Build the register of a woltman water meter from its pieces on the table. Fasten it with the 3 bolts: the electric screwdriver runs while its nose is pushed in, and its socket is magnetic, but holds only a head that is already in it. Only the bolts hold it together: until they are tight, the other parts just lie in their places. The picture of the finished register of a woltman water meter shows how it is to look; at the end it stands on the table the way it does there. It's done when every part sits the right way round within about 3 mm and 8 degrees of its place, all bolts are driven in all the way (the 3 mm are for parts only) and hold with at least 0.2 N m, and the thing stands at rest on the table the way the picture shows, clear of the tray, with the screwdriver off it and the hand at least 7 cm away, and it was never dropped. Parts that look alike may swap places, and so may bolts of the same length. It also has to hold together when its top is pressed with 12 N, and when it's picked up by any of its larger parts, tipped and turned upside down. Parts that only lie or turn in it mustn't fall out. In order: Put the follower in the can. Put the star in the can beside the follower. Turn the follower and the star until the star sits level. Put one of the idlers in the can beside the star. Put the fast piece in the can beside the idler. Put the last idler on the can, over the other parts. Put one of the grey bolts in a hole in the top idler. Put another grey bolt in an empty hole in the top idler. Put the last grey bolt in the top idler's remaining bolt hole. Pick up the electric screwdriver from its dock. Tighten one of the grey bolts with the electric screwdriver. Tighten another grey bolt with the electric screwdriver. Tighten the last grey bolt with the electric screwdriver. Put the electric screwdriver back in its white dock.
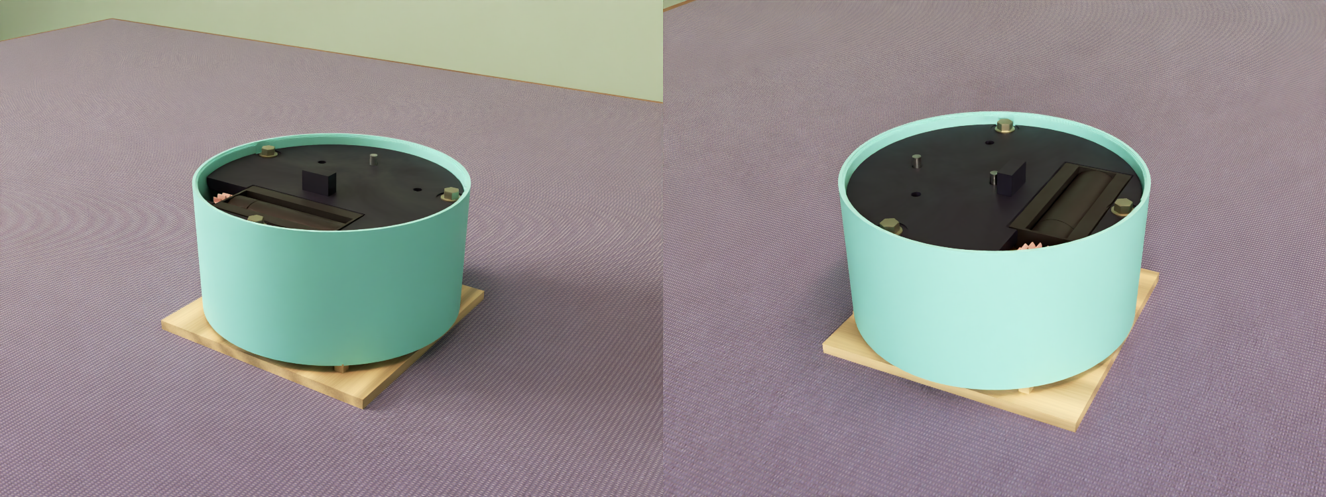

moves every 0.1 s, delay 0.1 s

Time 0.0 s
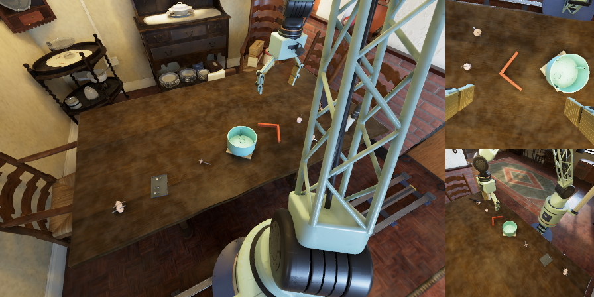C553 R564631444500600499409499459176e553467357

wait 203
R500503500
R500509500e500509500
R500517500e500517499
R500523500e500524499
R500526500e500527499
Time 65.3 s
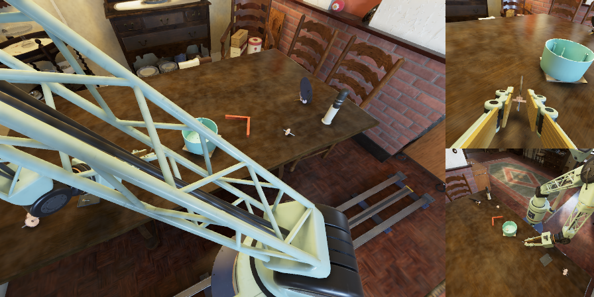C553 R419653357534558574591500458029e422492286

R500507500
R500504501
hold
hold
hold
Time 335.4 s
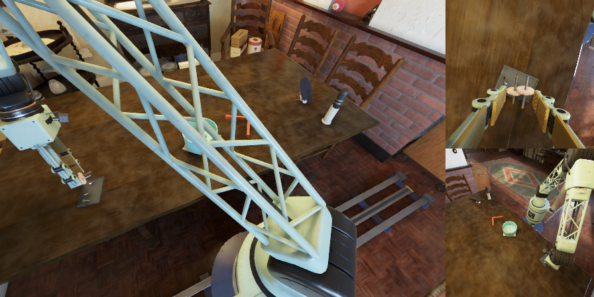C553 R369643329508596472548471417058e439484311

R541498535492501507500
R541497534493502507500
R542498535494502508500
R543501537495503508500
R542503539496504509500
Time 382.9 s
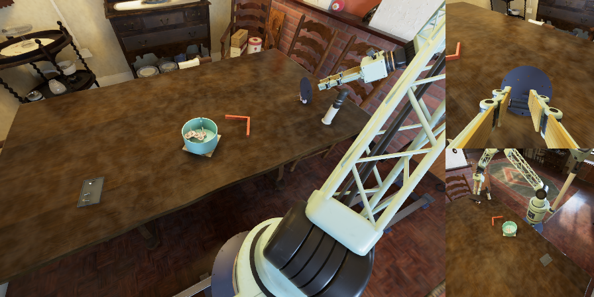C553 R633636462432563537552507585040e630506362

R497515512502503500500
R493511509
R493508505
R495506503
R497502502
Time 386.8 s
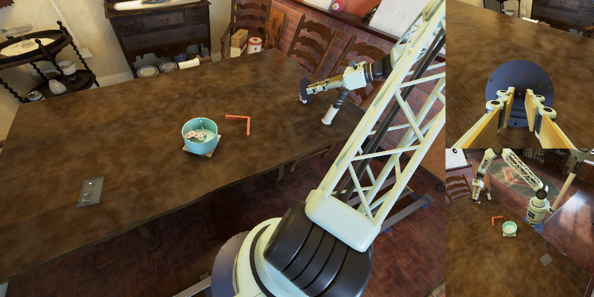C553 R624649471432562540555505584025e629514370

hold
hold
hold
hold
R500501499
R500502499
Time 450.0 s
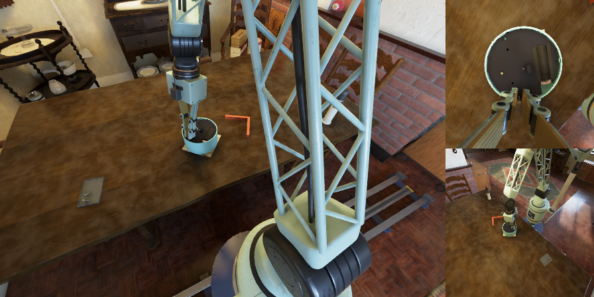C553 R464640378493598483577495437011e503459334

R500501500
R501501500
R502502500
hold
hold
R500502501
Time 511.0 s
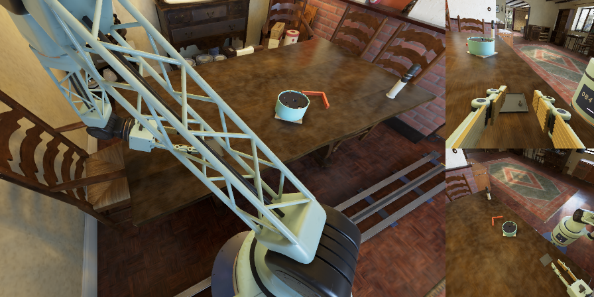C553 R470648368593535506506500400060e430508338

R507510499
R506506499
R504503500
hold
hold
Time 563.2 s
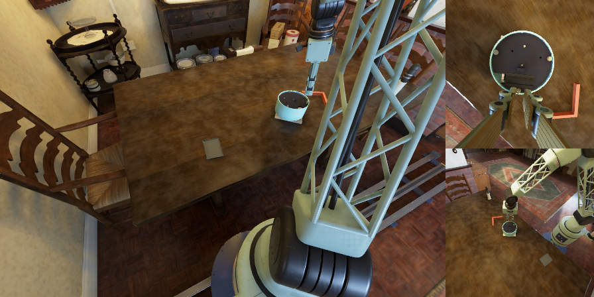C553 R603629439518598498532496594017e566468355

B500483500
R501500500 B501471500
B501461500
B500452500
R501500500500500501500 B501445500
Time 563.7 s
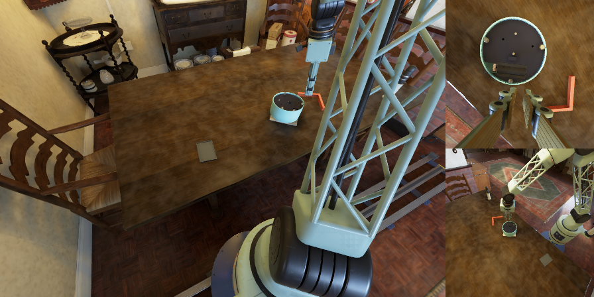C553 R603629439519598498532496595017e568467355

B501440501
B501437501
B501436500
B501438500
B501441500
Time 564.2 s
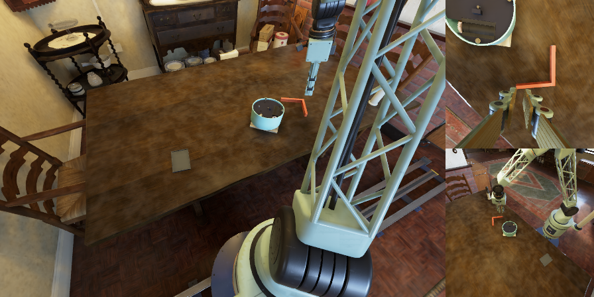C553 R603629439518598498532496595017e566467354

B500446501
B500453500
B501462500
B501471500
B500481500
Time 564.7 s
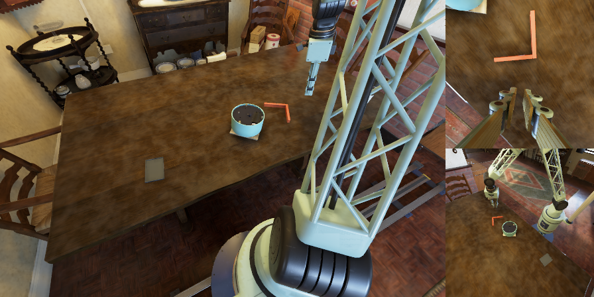C553 R603629439517598498532496595017e566468354

hold
hold
hold
hold
hold
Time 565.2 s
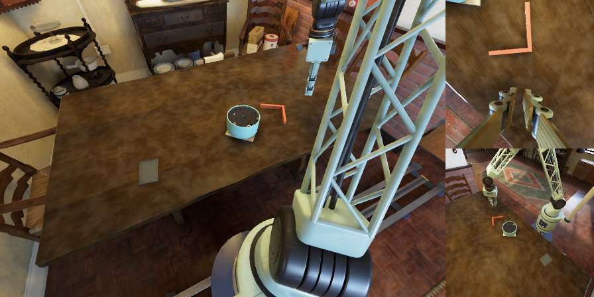C553 R603629439518598498532496595017e566468354

hold
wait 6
R500500500500500500540
R502498501500500500540
R506496501500501500540
R513492502500503500540
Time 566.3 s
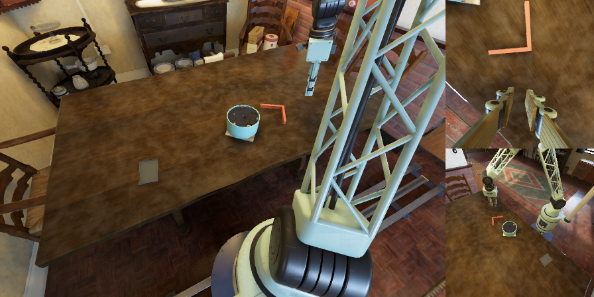C553 R604629439518598498533496594034e566467354

R521488503500504500529
R530484505500505500500
R538480507500506499500
R543477507500507499500
R546473506499507499500
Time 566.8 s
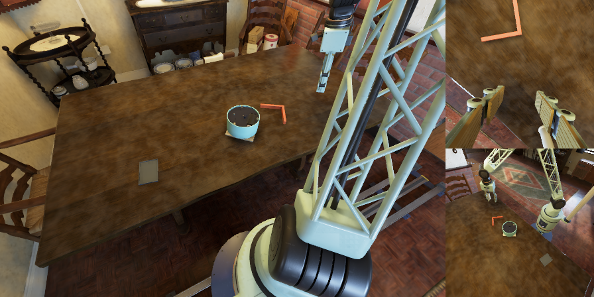C553 R616622441518598496540496592070e572468353

R548474505499507499500
R548477507499508499500
R549480506499508499500
R550482506499507499500
R552483505500507499500
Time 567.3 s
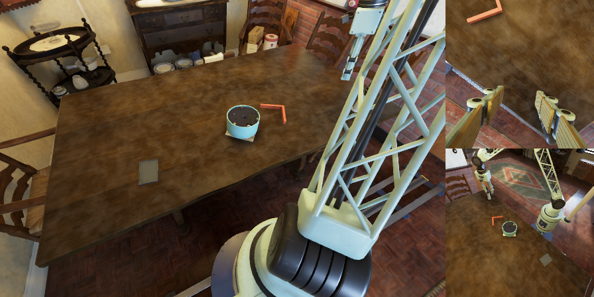C553 R644608445515598492553499585070e584472354

R553486507500507499500
R553489506499507499500
R552492506499507499500
R550496505500507499500
R547501505500506499500
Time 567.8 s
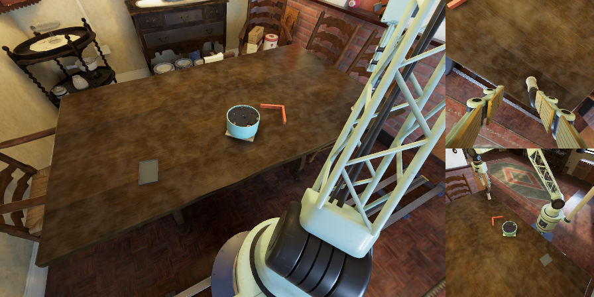C553 R672601448512599489564501577070e600483360

R540507504500504499500
R531512503500503499500
R520515501
R511518501500501498500
R504515500
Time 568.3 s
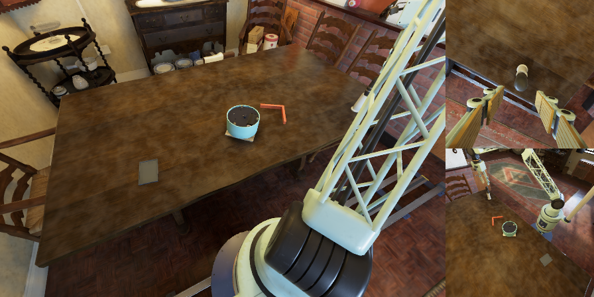C553 R688606449510599487569502572070e613495365

R500511500
R499505500501500499500
hold
hold
hold
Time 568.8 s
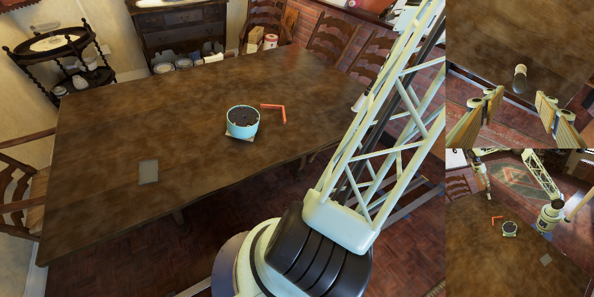C553 R689610449512599488569501572070e614496365

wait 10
R500500500500500500486
R500503500
R501506500
R501513500
R499520500
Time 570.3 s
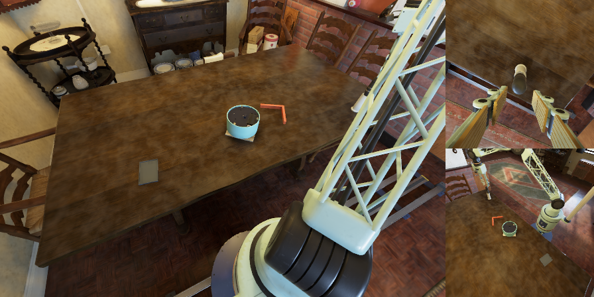C553 R689611449512599488569500572056e614496365

R498525501
R498527501
R499526501500500500500
R499525500
R499519500
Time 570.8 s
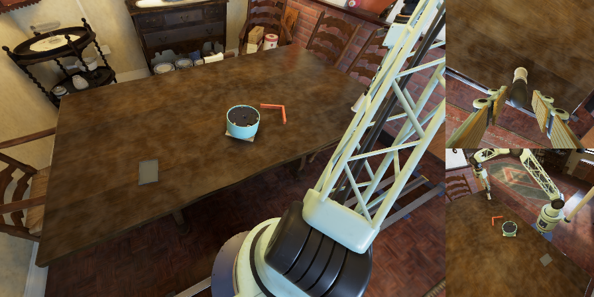C553 R688623450512599487569501572056e615500368

R500514500
R500508500
R501506500
R500503500
hold
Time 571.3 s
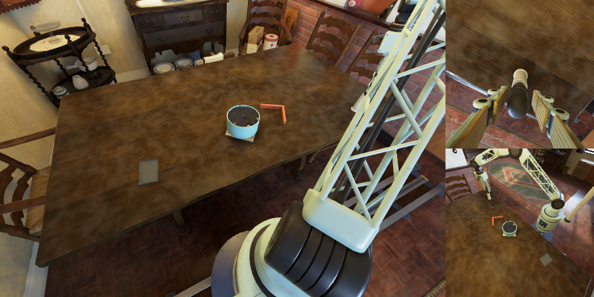C553 R688631450512599488569501572056e616502370

hold
R500500500500500500460
R500500500500500500460
R500500500500500500460
hold
R500500500500500500460
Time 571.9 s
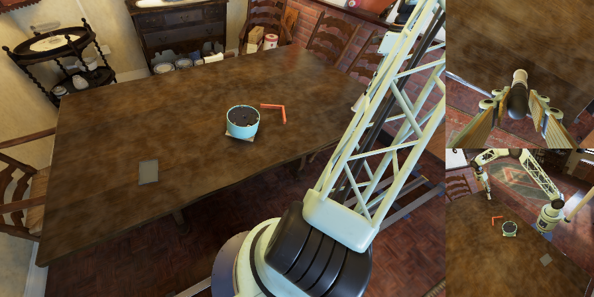C553 R688631450512599487569501572037e616502370

R501501501500500500490
R501501500500500500490
R501501500501500499490
R501501500501500499500
hold
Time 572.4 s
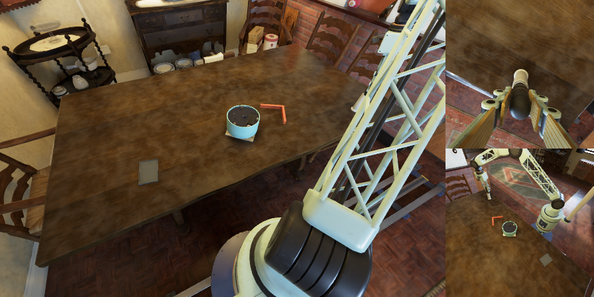C553 R688631450512599488569501572036e616502370

R501501501
hold
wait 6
R501500501
R501497501
R500493500
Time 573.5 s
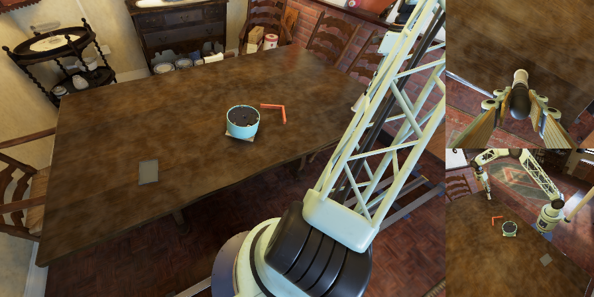C553 R688631450511599487569501572036e616502370

R500485500
R500478499
R501472499
R502468499
R500464500
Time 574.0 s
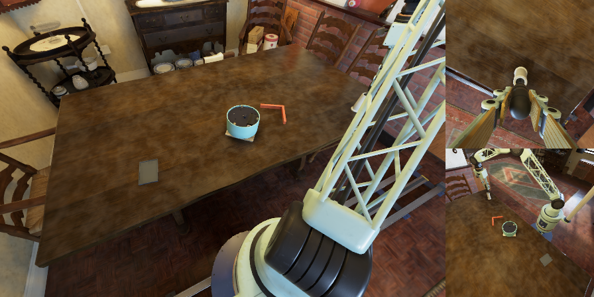C553 R688621449512599488569500572036e615499367

R499463500
R499465500
R500471500
R500480500
R500487500
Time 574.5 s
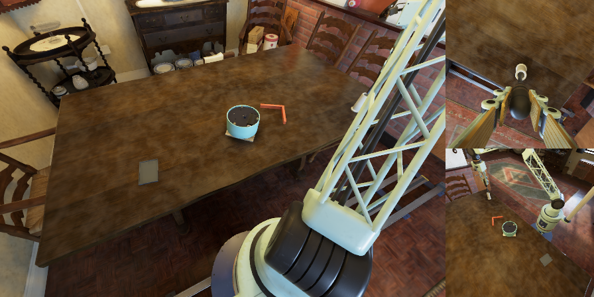C553 R688604449512599488569500572036e612494364

R500494500
hold
hold
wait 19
R498497499
R495494498
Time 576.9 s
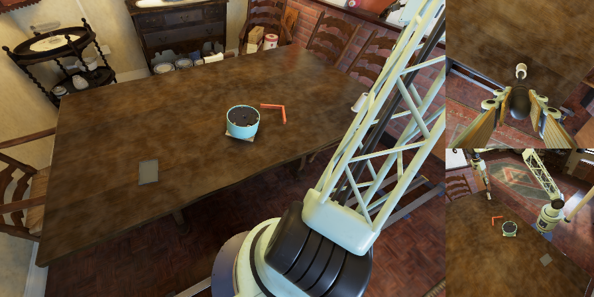C553 R688602449512599488569501572036e612493364

R489491497
R482488496
R472485493499501501500
R463483490
R455484488
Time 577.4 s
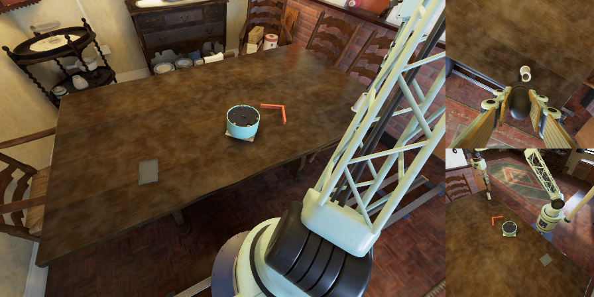C553 R680597447512599488570500572036e607487361

R451487486498501501500
R450490487
R450492487
R450492486
R449492484
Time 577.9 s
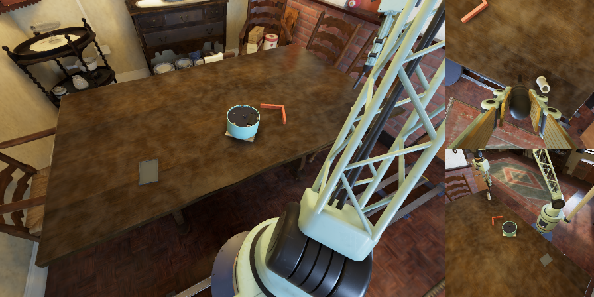C553 R655591440513598487570500571036e590472352

R449494484499500501500
R449496485
R449496485499499502500
R449494485499499502500
R449495484499499502500
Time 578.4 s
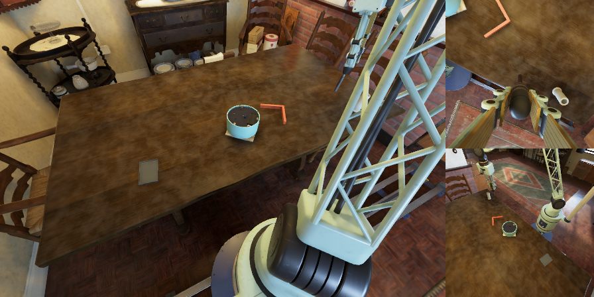C553 R628589432514598487570500572036e575461341

R449497484499499501500
R449498485500499501500
R447499486500498502500
R447500485500498502500
R448502485499498502500
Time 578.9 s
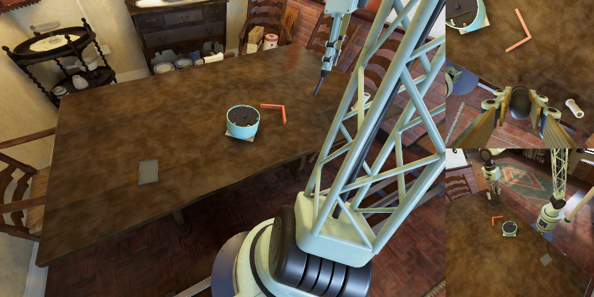C553 R601588423515598488568498574036e560453330

R449503486499497502500
R448504487500497502500
R448505485500497502500
R449506483500496502500
R449507485499496502500
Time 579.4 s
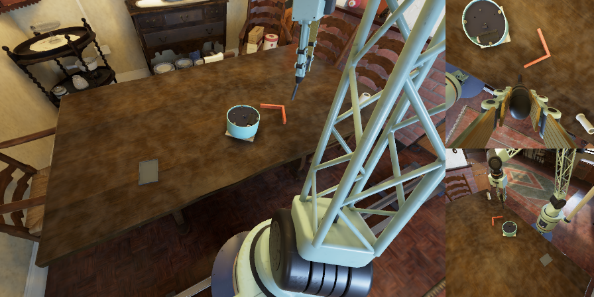C553 R573590415517598490563497577036e548448321

R450508487499496502500
R454509488499496502500
R460510488500497502500
R469514491500498502500
R477517493499498502500
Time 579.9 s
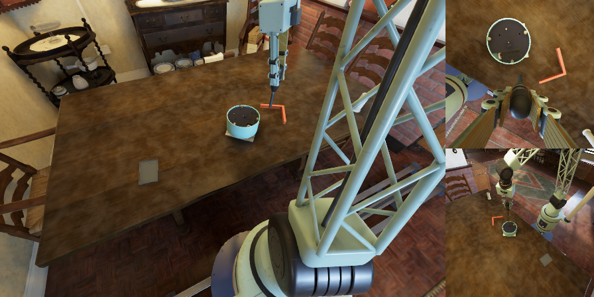C553 R549595408518598491557496582036e539446316

R485517495
R492515496500499502500
R497511499
R498507500
R499503500
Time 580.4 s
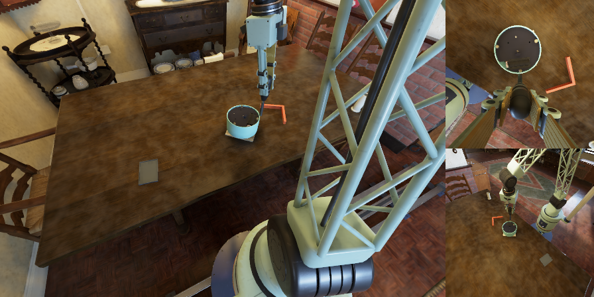C553 R542603405517598491555498583036e536447319

hold
hold
hold
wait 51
R499500502
R498502503
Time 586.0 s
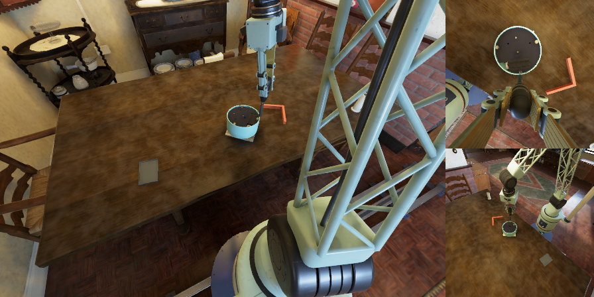C553 R541605405517598492555498583036e536447319

R496505504499500501500
R495506504
R497505503
R499503500
R500501499
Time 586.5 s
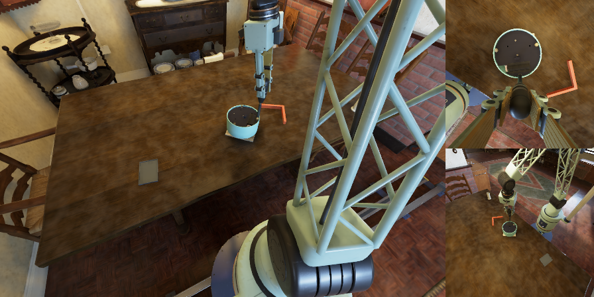C553 R540607407516598490555499583036e536449323

hold
hold
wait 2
R500500500
R500502500
R500503501
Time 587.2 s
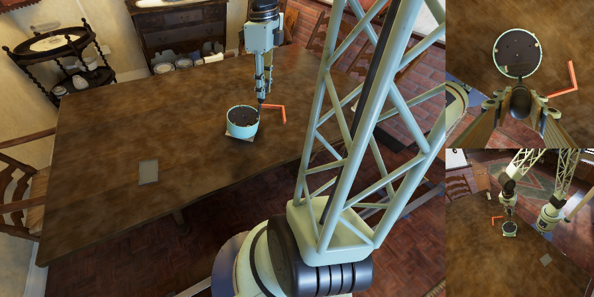C553 R540608406516598491555499583036e536449323

R499503501
R499502501
R499503500
R500504500
R500504500
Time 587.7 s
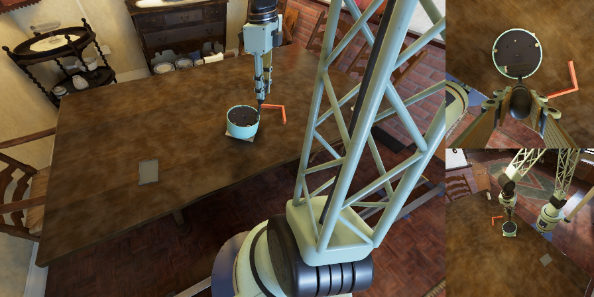C553 R539609407516598490555499583036e535449324

hold
R500504500
hold
hold
R500504500
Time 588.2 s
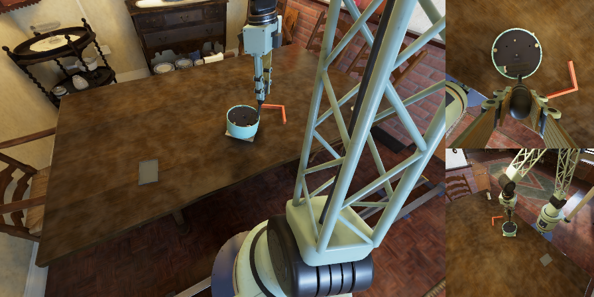C553 R539610407517598491555498583036e535450325

hold
hold
R500503500
hold
R500503500
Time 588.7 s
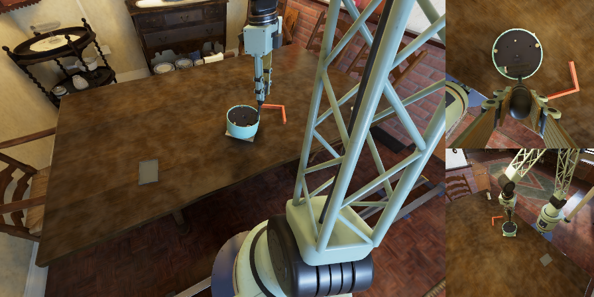C553 R539611407516598490555499583036e536450325

R500503500
hold
hold
hold
R500503500
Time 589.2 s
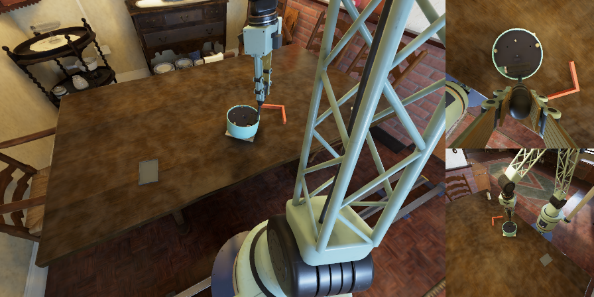C553 R539611407516598490555499583036e535450326

hold
hold
hold
R500503500
hold
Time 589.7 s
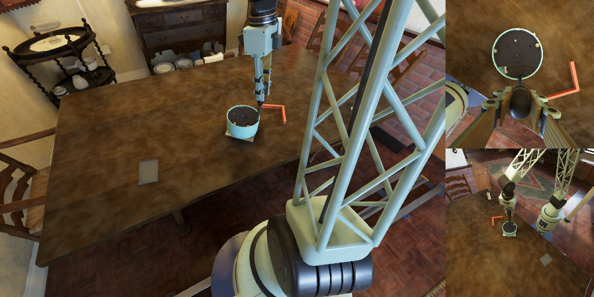C553 R539611407516598490555499583036e535450326

R500503500
hold
hold
R500503500
hold
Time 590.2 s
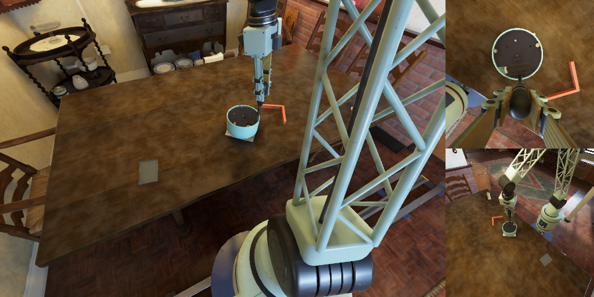C553 R539611407516598491555499583036e535450326

R500503500
R501503500
hold
R501503501
hold
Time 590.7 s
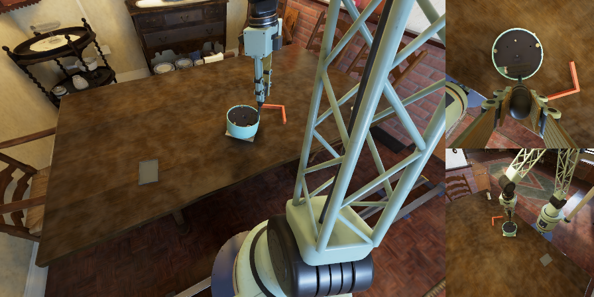C553 R540612406516598491555499583036e536450325

R500504501
hold
hold
R500503500
hold
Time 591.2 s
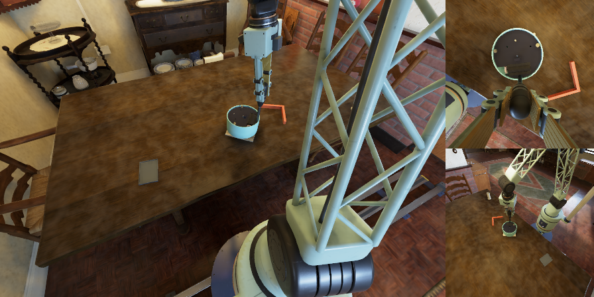C553 R540612407516598490555499583036e536450326

hold
R500503501
R500504501
hold
hold
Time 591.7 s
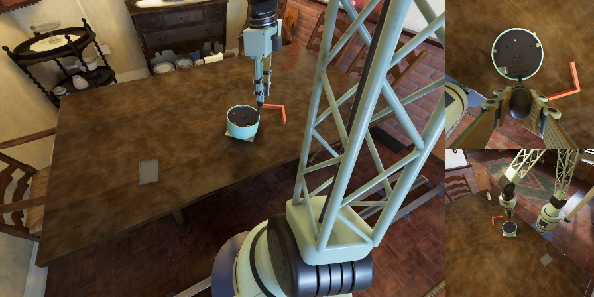C553 R539612407516598490555499583036e535450327

hold
hold
hold
hold
hold
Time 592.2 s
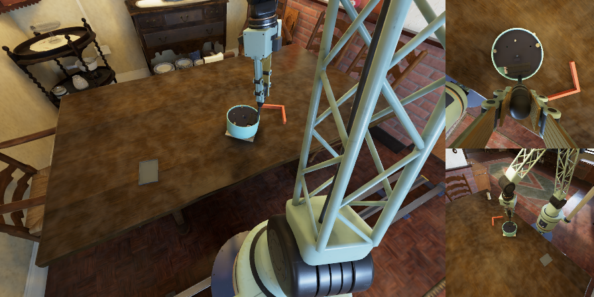C553 R539612407516598490555499583036e535450326

hold
R500502500
R500500501
R499498501500497500500
R499498501500491500500
